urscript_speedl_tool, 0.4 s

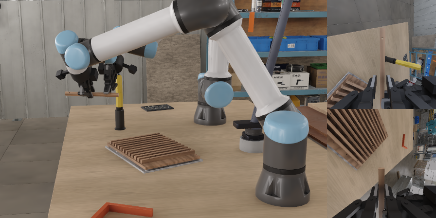R -212 322 1701, -12 69 -71, -12 -72 -68, 12. L -275 321 1675, 13 71 69, 12 -70 70, 22. Camera 539, 0 23 97, 100 0 0

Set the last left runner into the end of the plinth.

speedl(in_tool([0.000, 0.000, 0.000, 0.00, 0.00, 0.00]), a=5) # right
rq_move(255) # right
speedl(in_tool([0.000, 0.005, 0.002, 0.00, 0.00, 0.00]), a=5) # left
rq_move(190) # left
